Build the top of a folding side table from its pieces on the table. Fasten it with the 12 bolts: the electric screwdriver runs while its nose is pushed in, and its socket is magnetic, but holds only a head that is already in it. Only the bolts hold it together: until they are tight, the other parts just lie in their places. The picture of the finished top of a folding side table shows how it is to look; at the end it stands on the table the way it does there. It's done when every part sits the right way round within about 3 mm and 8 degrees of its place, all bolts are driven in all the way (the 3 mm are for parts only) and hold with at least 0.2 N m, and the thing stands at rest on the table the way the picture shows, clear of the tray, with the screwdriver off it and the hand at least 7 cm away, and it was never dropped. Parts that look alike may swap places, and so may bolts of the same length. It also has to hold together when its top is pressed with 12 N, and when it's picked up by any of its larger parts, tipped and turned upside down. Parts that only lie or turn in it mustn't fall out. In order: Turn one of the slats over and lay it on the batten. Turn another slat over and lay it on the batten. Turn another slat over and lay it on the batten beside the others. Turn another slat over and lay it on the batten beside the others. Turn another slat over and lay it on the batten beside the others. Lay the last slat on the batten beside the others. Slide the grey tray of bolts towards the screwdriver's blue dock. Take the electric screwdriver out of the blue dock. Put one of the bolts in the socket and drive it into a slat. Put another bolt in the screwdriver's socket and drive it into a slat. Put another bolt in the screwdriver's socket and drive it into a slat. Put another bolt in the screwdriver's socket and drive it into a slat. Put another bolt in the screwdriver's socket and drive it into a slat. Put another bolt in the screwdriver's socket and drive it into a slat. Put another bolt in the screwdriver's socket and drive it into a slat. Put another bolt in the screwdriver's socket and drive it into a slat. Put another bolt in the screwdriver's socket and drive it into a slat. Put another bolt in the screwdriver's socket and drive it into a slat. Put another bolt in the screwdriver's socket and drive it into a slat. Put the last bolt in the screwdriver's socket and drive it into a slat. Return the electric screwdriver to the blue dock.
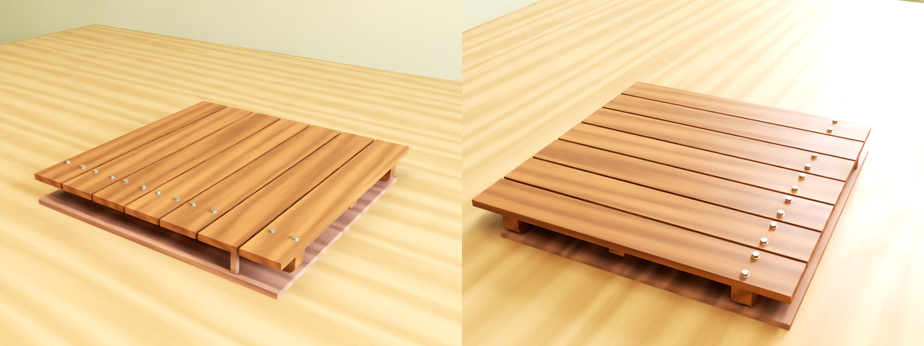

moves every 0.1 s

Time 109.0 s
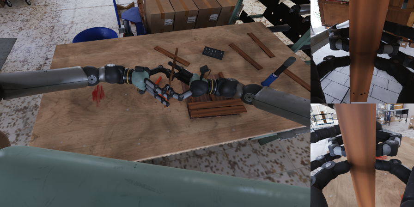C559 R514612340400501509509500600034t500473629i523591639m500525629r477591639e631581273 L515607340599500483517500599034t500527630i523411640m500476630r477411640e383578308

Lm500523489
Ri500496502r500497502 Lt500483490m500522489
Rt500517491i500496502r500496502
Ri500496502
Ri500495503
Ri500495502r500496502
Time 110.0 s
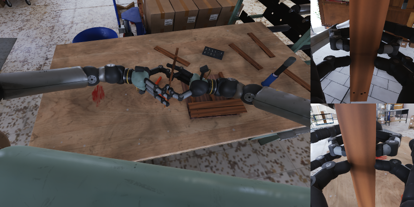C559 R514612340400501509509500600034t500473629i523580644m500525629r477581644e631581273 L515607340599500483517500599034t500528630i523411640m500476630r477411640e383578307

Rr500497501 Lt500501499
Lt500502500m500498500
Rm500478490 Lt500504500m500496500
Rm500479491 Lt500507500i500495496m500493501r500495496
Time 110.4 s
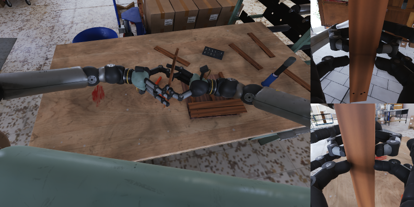C559 R514612340400501509509500600032t500473630i523577645m500523628r477578645e631581273 L515607340599500483517500599039t500529630i523411640m500473630r477411640e383578307

Rt500517490 Lt500505499i500494496m500492501r500491493
Li500489492m500496501r500493494
R501500499m500480492 Lt500501500m500499500r500493495
R505500499 L497499499m500501500r500489491
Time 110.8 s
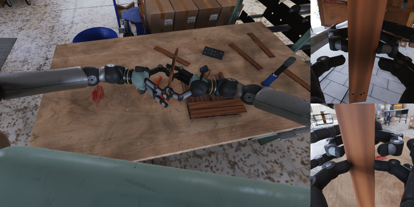C559 R514612340400501509509500600032t500473630i523577645m500523628r477578645e631581273 L515607340599500483517500599049t500534629i523403634m500467631r477408638e383578307

R511500499500500499500t500517489 L492499500i500495495
R520500499500499497500 L486499501r500493494
R528503501500499494500 L480499502
R531510506499498486500 L474499503
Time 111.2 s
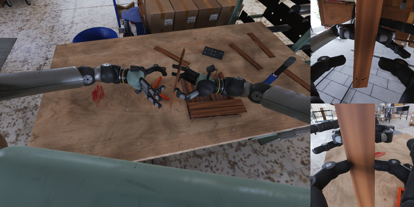C559 R522613340400505508508500600032t500473630i523577645m500523628r477578645e634577270 L509607341599500484516500599049t500534629i523399630m500467631r477398630e380576305

R533516511499496478500m500480493e503468509 L468500504500500501500i500499499
R535518513498495475500 L463501505501499503500
R535519513498496474500 L462502506501497505500
R534520512498496474500t500517489 L462503506501495509500
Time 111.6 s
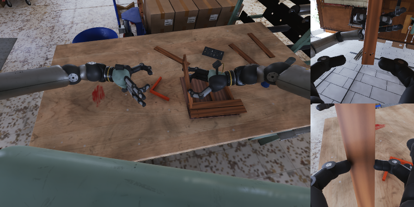C559 R537623346408539502503501600033t500473630i523577645m500524629r477578645e634565274 L494608343599504486514500599049t500534629i523398629m500467631r477398630e372572297

R534520512498495474500e487468525 L462503507502493512500
R535520512498495474500 L464504508503492515500e483479478
R535519514499495473500 L465505509503491518500
R535519515499495473500 L466504509503490519500
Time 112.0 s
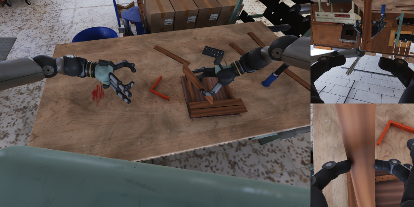C559 R553631351429570495497504600033t500473630i523577645m500524629r477578645e628550284 L478610348597526499502498600049t500534629i523398629m500467631r477398630e365562287

R534522513498495473500 L467507507503490519500
R533521513498495473500 L467505508503490518500
R533522514498495473500 L467506507503490518500
R532522513498496474500 L469507507503491518500
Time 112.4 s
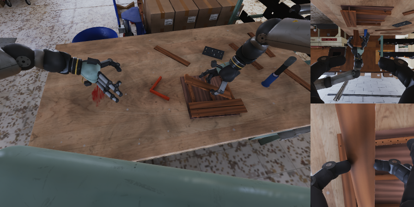C559 R567640357456589489493509599032t500473630i523577645m500524629r477578645e615542297 L465613351587548513489493599049t500534629i523398629m500467631r477398630e360557278

R532522513498496474500t500517488e461502530 L471506508502491517500
R530524512499495475500 L474505506502492515500
R525527510499496479500e465520523 L478504505502493514500
R517530505499497486500 L481504504502494512500
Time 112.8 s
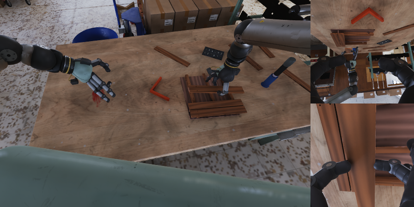C559 R583652363495599485491515598033t500474629i523577645m500524629r477578645e601547308 L451618355569568526478485596049t500534629i523398629m500467631r477398630e359555274

R508530501500498493500 L485502503502495510500
R503526499 L488502502501496508500
R500520498 L491501501501496506500
R499513499 L494501501501497504500
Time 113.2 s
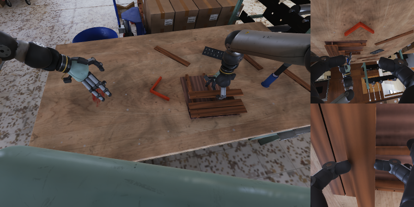C559 R585663363501599484490516598033t500474629i523577645m500524630r477578645e596554310 L445619357558575532474480594049t500534629i523398629m500467631r477398630e359555273

R500507499500500500500 L497500500500499503500
hold
hold
hold
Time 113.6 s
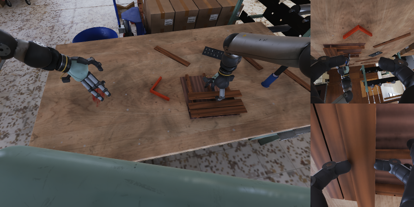C559 R584665364501599484490516598033t500474629i523577645m500524630r477578645e596556311 L444619357556576533473479594049t500534629i523398629m500467631r477398630e359555273

Rm500479492
hold
hold
hold
hold
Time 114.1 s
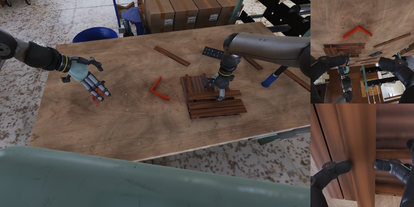C559 R584665364501599484490516598033t500474629i523577645m500525630r477578645e596555311 L444619357556576533474479594049t500534629i523398629m500467631r477398630e359555273

hold
hold
hold
L500499499
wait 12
R501501498
R501504498
R501505499
